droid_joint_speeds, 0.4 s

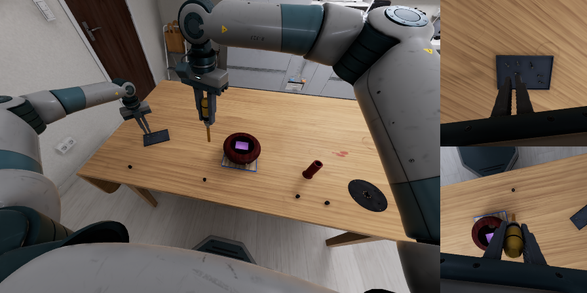R joints 105 -1 -87 91 -76 92 -67, 506 141 1092, 0 0 -100, 35 94 0, 29. L joints 80 61 -95 77 -92 75 57, 627 542 831, 0 -1 -100, 65 -76 0, 9. Torso joints 706. Base. Camera 131 19 1425, 61 12 -78, 20 -98 0

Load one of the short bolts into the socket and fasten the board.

[0.01, 0.00, 0.00, 0.00, 0.01, 0.01, 0.00, 0.85, -0.04, 0.03, 0.01, 0.07, -0.01, -0.03, 1.60, 0.93, -0.004, 0.000, 0.000, 0.000]
